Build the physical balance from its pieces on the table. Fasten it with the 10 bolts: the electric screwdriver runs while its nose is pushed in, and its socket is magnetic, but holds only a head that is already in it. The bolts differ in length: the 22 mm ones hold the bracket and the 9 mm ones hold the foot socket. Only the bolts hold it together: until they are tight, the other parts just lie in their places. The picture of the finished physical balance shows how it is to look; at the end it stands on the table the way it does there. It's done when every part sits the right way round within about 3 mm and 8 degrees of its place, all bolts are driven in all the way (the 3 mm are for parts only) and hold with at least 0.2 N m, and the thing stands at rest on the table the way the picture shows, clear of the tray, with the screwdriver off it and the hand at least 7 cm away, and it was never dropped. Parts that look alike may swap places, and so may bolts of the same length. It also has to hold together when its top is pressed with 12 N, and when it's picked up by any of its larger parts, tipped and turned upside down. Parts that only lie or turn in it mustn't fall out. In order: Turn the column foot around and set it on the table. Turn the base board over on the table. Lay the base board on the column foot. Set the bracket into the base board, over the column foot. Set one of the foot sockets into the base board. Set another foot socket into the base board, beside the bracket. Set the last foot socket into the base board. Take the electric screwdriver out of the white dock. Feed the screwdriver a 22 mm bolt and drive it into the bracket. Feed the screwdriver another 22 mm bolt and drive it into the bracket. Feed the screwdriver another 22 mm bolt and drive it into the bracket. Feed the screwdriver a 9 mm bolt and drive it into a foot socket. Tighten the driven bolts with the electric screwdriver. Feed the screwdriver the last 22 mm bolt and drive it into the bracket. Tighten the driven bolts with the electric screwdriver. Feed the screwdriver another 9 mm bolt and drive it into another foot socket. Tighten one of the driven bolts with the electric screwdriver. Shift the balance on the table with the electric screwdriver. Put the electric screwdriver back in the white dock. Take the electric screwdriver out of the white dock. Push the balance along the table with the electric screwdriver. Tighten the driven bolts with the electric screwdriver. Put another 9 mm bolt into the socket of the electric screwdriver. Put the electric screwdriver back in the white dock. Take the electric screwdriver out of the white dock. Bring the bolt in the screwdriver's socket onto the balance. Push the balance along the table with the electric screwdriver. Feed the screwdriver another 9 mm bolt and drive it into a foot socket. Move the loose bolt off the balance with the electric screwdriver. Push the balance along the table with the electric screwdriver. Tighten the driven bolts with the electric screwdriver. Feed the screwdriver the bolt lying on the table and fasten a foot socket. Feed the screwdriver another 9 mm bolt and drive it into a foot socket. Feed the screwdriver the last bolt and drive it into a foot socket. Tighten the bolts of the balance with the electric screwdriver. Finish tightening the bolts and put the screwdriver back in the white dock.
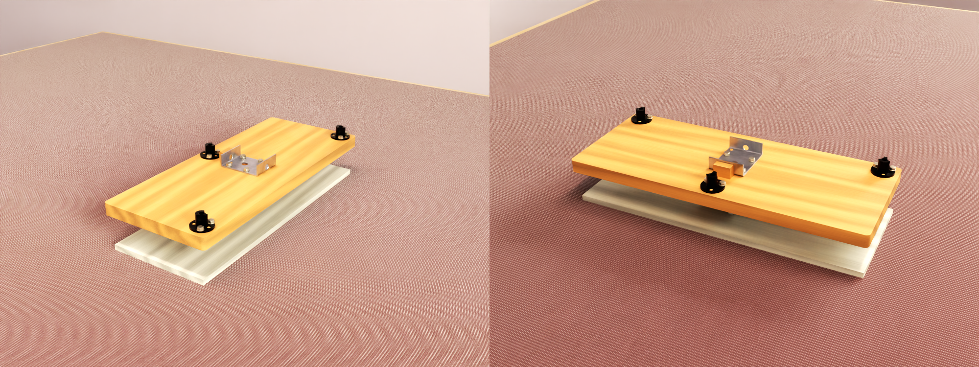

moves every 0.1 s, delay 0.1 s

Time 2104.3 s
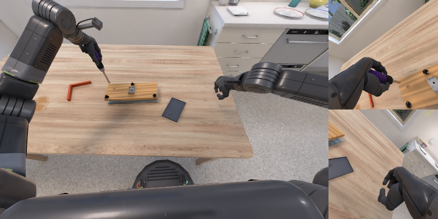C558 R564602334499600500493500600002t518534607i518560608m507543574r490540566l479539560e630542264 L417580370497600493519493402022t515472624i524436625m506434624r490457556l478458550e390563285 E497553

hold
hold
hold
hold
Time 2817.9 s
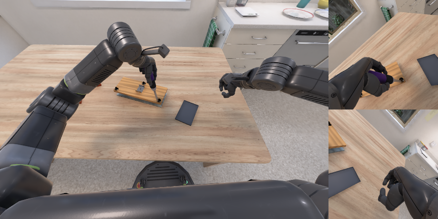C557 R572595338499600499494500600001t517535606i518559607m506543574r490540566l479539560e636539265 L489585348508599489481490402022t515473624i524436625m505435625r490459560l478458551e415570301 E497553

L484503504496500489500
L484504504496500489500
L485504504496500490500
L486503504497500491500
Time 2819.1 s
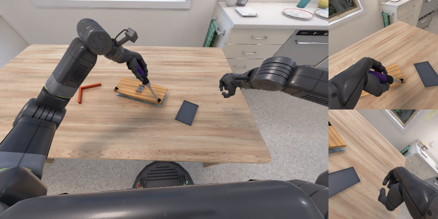C557 R573595337499600500494500600001t517535606i518559607m506543574r490540566l479539560e637539264 L480581351531593481479487403023t515474624i524436625m505435625r490458559l478458551e406574294 E497553

hold
L499498499500500499500
Lr500499497
hold
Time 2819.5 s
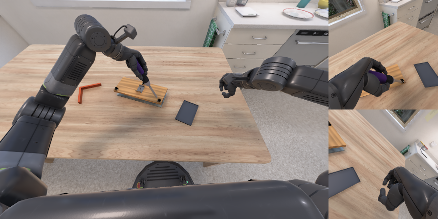C557 R573595337499600499494500600001t517535606i518559607m506543574r490540566l479539560e637539264 L479579351531593481479487403023t515474624i524436625m507435625r490458559l478458551e406573295 E497553

hold
Lr500499498
L499498501500499501500
L498498504501499503500
L498496510502497506500
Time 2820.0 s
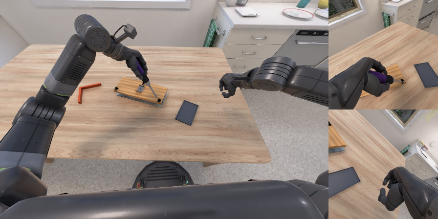C557 R572595337500600500494500600001t517535606i518559607m506543574r490540566l479539560e637539264 L479579352531593481479487403023t515474624i524436625m507435625r489457557l478458550e406573295 E497553

L497495516503496509500
L497493522504494512500
L496494525505493514500
L496494527506492515500
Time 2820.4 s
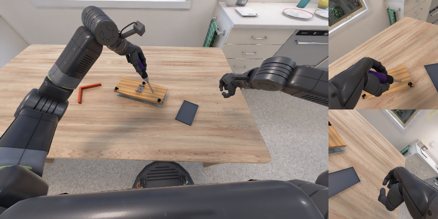C557 R573595337500600500494500600001t517535606i518559607m506543574r490540566l479539560e637539264 L478578361516598487489489401023t515474624i524436625m507435625r489457557l478458550e412566300 E497553

L496495527505492516500
L497497526505493515500
L498500525505494513500
L498502520504495510500
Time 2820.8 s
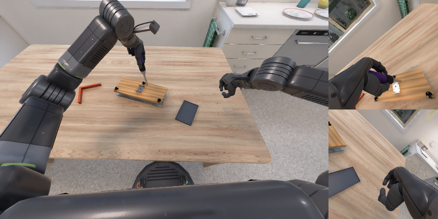C558 R566600337500600499495500600001t517535606i518559607m506543574r490540566l479539560e629544263 L470583371499600494499494400023t515474624i524436625m507435625r489457557l478458550e411566304 E497553

L498502514503496507500t502477492
L498502507502498504500
L499502503502499502500
L498501500
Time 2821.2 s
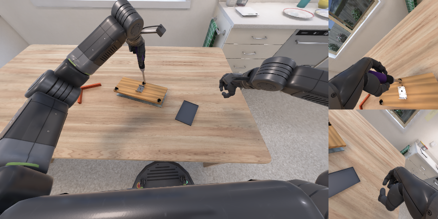C558 R566600336499600499495500600001t517535606i518559607m506543574r490540566l479539560e629544263 L469584376490599497504497400023t516474624i524436625m507435625r489457557l478458550e416563307 E497553

hold
hold
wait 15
Lt503477492
hold
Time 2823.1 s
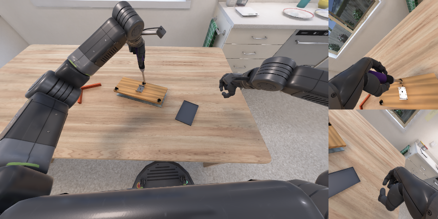C558 R566600337499600499495500600001t517535606i518559607m506543574r490540566l479539560e629544263 L469585376490599497504498400023t516474624i524436625m507435625r489457557l478458550e416564307 E497553

hold
hold
Lt502477493
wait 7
L499499498
L499501497
L498504496
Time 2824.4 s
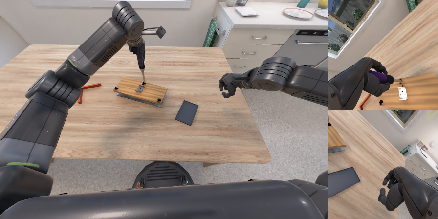C558 R566600337499600499495500600001t517535606i518559607m506543574r490540566l479539560e629544263 L469585376490599498504498400023t516474624i524436625m507435625r489457557l478458550e416564306 E497553

L498505497
L498504499
L499503500
L499502499
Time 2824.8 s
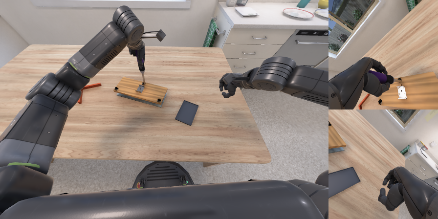C558 R566600337499600499495500600001t517535606i518559607m506543574r490540566l479539560e629544263 L468587376490599497504498400023t516474624i524436625m507435625r489457557l478458550e415565306 E497553

L500501499
hold
hold
L499498499
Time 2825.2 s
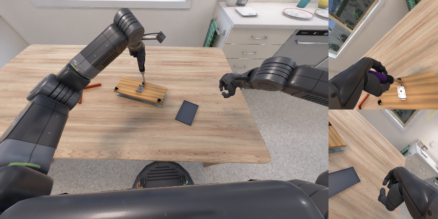C558 R566600337499600500495500600001t517535606i518559607m506543574r490540566l479539560e629544263 L468588376490599497504498400023t516474624i524436625m507435625r489457557l478458550e415566306 E497553

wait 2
L499500499t502472489i497514495m499513494e499497501
L499504499t503469488i497516495m499514494
L499509499
L500511499
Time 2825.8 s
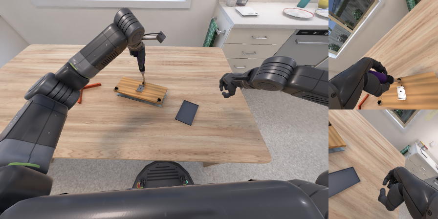C557 R572595337499600500494500600001t517535606i518559607m506543574r490540566l479539560e636539264 L475584376490599498504498400022t516474624i524436625m507436625r489457557l478458550e421560306 E497553

L500511499499500500500i497515494
hold
hold
Li498517494
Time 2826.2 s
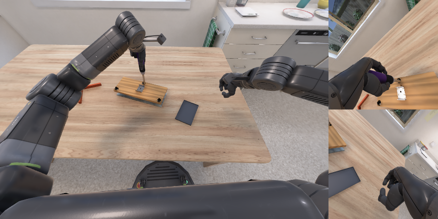C557 R572595338499600500494500600001t517535606i518559607m506543574r490540566l479539560e636539265 L475585377489599498505499400020t524471623i523435625m506436625r489457556l478458550e422561306 E497553

Lt492472489
Lt491472489
L500508498m499514494
L499509498t492472489
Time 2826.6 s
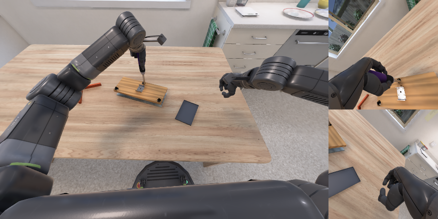C557 R572595337499600500494500600001t517535606i518559607m506543574r490540566l479539560e636539265 L475585377489599499505499400020t523472623i524436625m506436625r489456556l478458550e422561306 E497553

L499510498t491472489m500514494
Li497515495
L498511498t491472489
hold
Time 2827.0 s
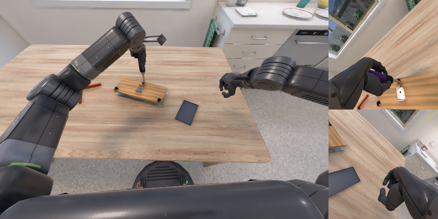C557 R572594338499600500494500600001t517535606i518559607m506543574r490540566l479539560e636539265 L475585377489599499504499400020t522472623i524437625m505436625r489456556l478458550e422561306 E497553

Lt490472489
hold
Lt490472489
Lt489472489
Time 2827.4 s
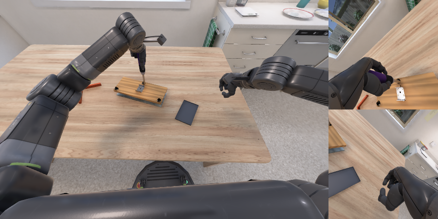C557 R572595338499600500494500600001t517535606i518559607m506543574r490540566l479539560e636539265 L475585377490599499504500400020t521472623i524437625m505436625r489456556l478458550e422562306 E497553

hold
hold
Lt489471488
Lt488472489i498514495e508520498
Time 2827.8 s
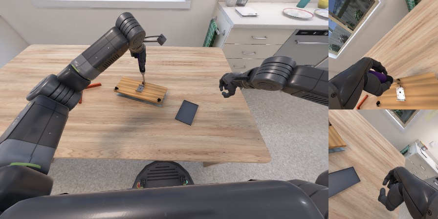C557 R572594338499600500494500600001t517535606i518559607m506543574r490540566l479539560e636539265 L475585377490599499504500400021t520472624i524437625m505436625r489456556l478458550e422562306 E497553

L497508498t488474490i498513496m501513495
L497504498t499475491m500512495
L496501499i498511496
L497499499t500476492m499512495
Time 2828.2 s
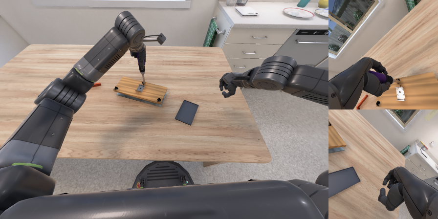C557 R572594337499600499494500600001t517535606i518559607m506543574r490540566l479539560e636539265 L475584377490599498504499400021t519473624i524437625m506436625r489456556l478458550e423565306 E497553

L498499498
Lt498477492
hold
Lm500511495
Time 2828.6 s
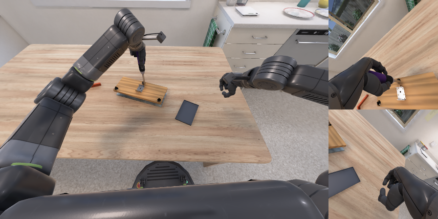C558 R566599336499600499495500600001t517535606i518559607m506543574r490540566l479539560e629544263 L469589376490599498504498400021t520473624i524437625m505436625r489456556l478458550e417569306 E497553

Lt497478493
L498503498t498483495i498508497m500508497
Lt499494499i499503499m500503499
L498502498t500501500i500499500m500499500
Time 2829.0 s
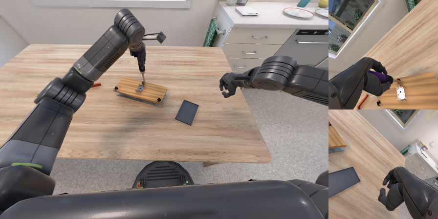C558 R566599336499600500495500600001t517535606i518559607m506543574r490540566l479539560e629544263 L469589376490599498504498400022t520473624i524436625m505435625r489456556l478458550e417569306 E497553

Lt500501500m500499500
Lt499502500i500499500m500498500
Lt499502500i500498500m500498500
Lt499503500i500497500m500497500
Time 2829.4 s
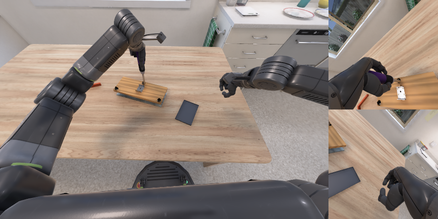C558 R566599336499600500495500600001t517535606i518559607m506543574r490540566l479539560e629544263 L469589376490599498504498400027t520476624i524434625m505433625r489456556l478458550e417569306 E497553

Li500497500
Lt499502500
Lr500499500
Lt499501499
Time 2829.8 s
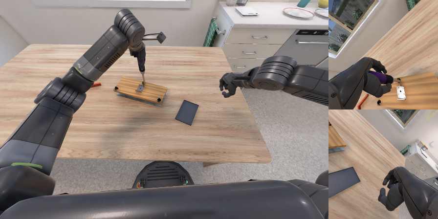C557 R572594337499600500494500600001t517535606i518559607m506543574r490540566l479539560e636539264 L475584376489599498504498400032t520478624i524431625m505431625r489456556l478458550e424564306 E497553

hold
Li500501500r500501500
hold
Lt500499500
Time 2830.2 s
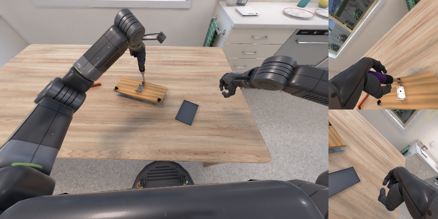C557 R572594337499600500494500600001t517535606i518559607m506543574r490540566l479539560e636539264 L475584376489599497505498400033t519479623i524431625m505430625r489456556l478458550e424564306 E497553

hold
hold
Lt500499501r500500499
hold
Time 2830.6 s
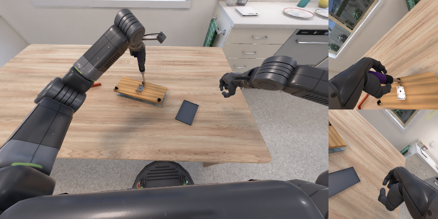C557 R572594337499600500494500600001t517535606i518559607m506543574r490540566l479539560e636539264 L475584376490599497504498400032t520478623i524432625m505430625r489456556l478458550e424564306 E497553

hold
Lt500499500
Lt500498500
Lt500498499
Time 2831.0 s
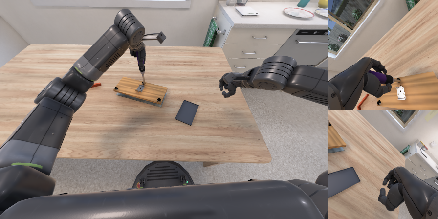C558 R566599337499600500495500600001t517535606i518559607m506543574r490540566l479539560e629544263 L469589376490599498504498400032t520478624i524432625m505430625r489456556l478458550e417569306 E497553

hold
hold
hold
hold
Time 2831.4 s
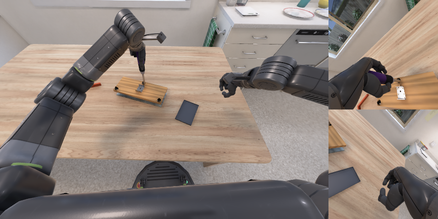C557 R572594337499600500494500600001t517535606i518559607m506543574r490540566l479539560e636539264 L475584376490599497504498400030t520476623i524432625m505430625r489456556l478458550e424564306 E497553

L499501499t500499500r500501500
L499500499
L496499503497500498500
L493497507495500495500
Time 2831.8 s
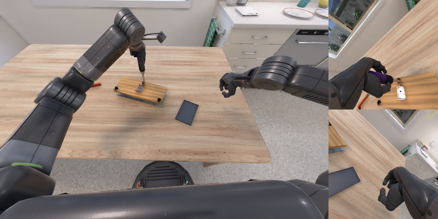C558 R566599336499600500495500600001t517535606i518559607m506543574r490540566l479539560e629544263 L468589376490599496504497400030t520476623i524432625m505430625r489457556l478458550e417569306 E497553

L494497507495500495500
hold
L499498500
L499500499t500500499
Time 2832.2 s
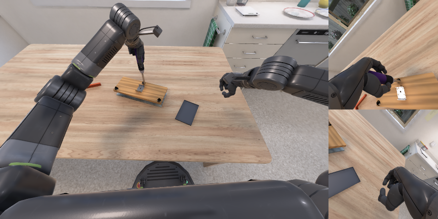C558 R566599336500600499495501600001t517535606i518559607m506543574r490540566l479539560e629544263 L467588378494599492504492400029t520476623i524432625m505430625r489457556l478458550e418568306 E497553

Lr500499500
L499501499
hold
L499501499
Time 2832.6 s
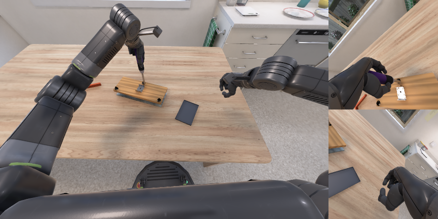C558 R566599336499600500495500600001t517535606i518559607m506543574r490540566l479539560e629544263 L467588378494600492504492400030t520476622i524432625m505430625r489456556l478458550e418568306 E497553

hold
Lt500500501
Lr500500499
Lt500499501
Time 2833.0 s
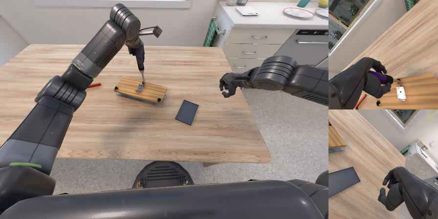C558 R566599336499600500495500600001t517535606i518559607m506543574r490540566l479539560e629544263 L467588378494600492504492400030t520476623i524432625m505430625r489456556l478458550e418568306 E497553

Lr500501499
Lr500501500
hold
Lt495501501m501500500r501504510l501503509
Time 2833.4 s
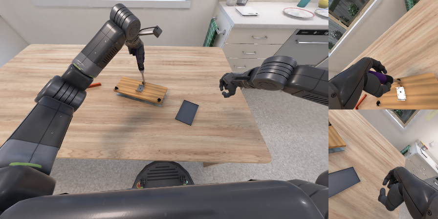C558 R566599336499600500495500600001t517535606i518559607m506543574r490540566l479539560e629544263 L467588378494600492504492400029t520476623i524432625m505430625r489457556l478458550e418568306 E497553

L499501498t494500501i500498500m501499500r501503508l501502507
Lt495502501i500502500m501502500r501502509l501501507
Lt498502500i500504500m500504500r500500504
L499501498m500504500
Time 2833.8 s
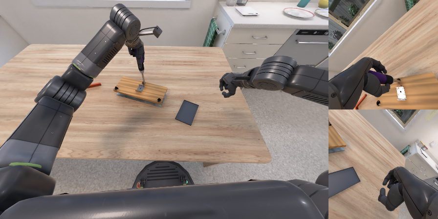C558 R566599336499600500495500600001t517535606i518559607m506543574r490540566l479539560e629544263 L467588378494600492504492400030t515478624i524433625m506432625r490460565l479461559e418568306 E497553

Li500504500m500504500
Li500502500m501500500
Lt501490499i499503499m500503499r501500499l500500499
Lt502480496i498508498m500508497r501500497l500500497
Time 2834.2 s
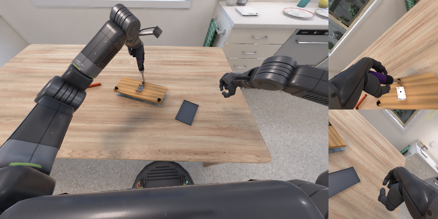C558 R566599336499600500495500600001t517535606i518559607m506543574r490540566l479539560e629544263 L467588378494600492504493400029t515479624i524435625m507433625r489460566l479461559e418568306 E497553

Lt502475493i498512496m499512495
Lt501479493i498512496m499512495r500500497l501500497
Lr500500497
Ll501499498
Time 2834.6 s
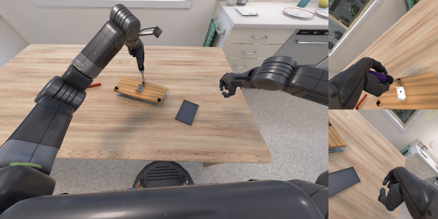C558 R566599336499600500495500600001t517535606i518559607m506543574r490540566l479539560e629544263 L467589378494600492504493400023t516474624i524436625m506435625r490460563l479461556e418568306 E497553

Lr500500497l500500498e513516499
Ll500500498
Lr500500497l500500498
L499501497501499501500l500499498
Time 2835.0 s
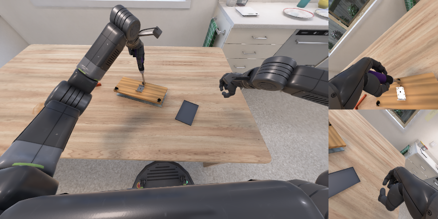C558 R566599337499600500495500600001t517535606i518559607m506543574r490540566l479539560e629544263 L467589378494600492504492400023t515474623i523436625m506435625r490460562l479461554e421573306 E497553

L500501494503499501500r500500497
L501501490505500501500
L501500486507500501500t501479494l500499499
L502500484509500502500r500499497
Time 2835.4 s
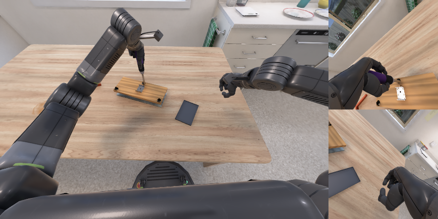C557 R572595337499600499494500600001t517535606i518559607m506543574r490540566l479539560e636539264 L474584376493600499505500400023t515474623i523436625m506435625r490460561l479459552e425570304 E497553

L502501483510500502500l500499499
L503501483510500502500
L502502483510500502500t500480494r500499497
L502503483510500502500
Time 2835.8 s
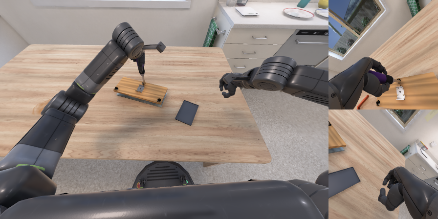C558 R566600336499600499495501600001t517535606i518559607m506543574r490540566l479539560e629544263 L469590370490598514504515401023t515474624i524436625m506435625r489459559l478458551e414581301 E497553

L502503484510500502500
L502503484509500502500
L502503485509500503500
L501501488507500502500
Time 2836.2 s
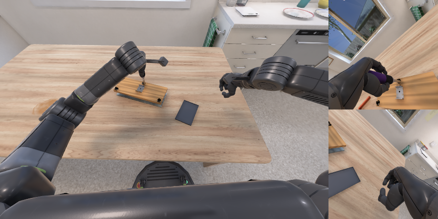C558 R566599336499600500495500600001t517535606i518559607m506543574r490540566l479539560e629544263 L470591365488596527504528404023t515474624i524436625m506435625r489458558l478458551e411584298 E497553

L500497491504500501500
L499491495
L499486497t500479494m500510496r500499498
L500483498
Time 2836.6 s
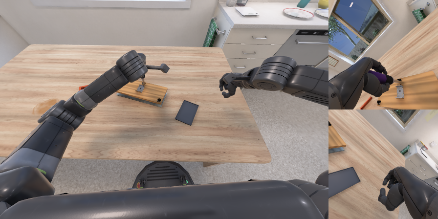C557 R572595337499600500494500600001t517535606i518559607m506543574r490540566l479539560e636539264 L477585363486594532504533406023t515474624i523437625m506435625r489458558l478458551e417581297 E497553

L500483498
L500485498r500499498
hold
hold
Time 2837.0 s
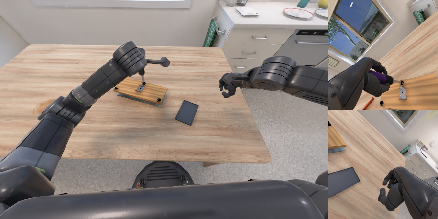C558 R566600337499600500495500600001t517535606i518559607m506543574r490540566l479539560e629544263 L470584362486594532503533405023t515474624i523437625m506435625r489457558l478458551e411583299 E497553

hold
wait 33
L497497499499500500500
L495496501496500499500
L490494504491499498500e498490504
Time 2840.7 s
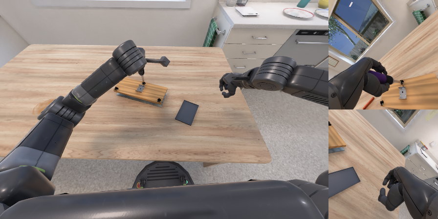C558 R566600337499600500495500600001t517535606i518559607m506543574r490540566l479539560e629544263 L470584362486595530503530405023t515474624i523437625m506435625r489457558l478458551e411582299 E497553

L484492507486498496500
L479492509482497496500
L477495510480497495500
L480498509482498495500
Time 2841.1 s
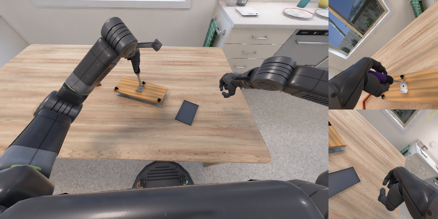C558 R566599337500600500495500600001t517535606i518559607m506543574r490540566l479539560e629544263 L464583365490599510507511401023t514474624i523437625m506435625r489457558l478458551e411578301 E497553

L483500506486499496500
L489502503491499498500
L494502501
L498502500
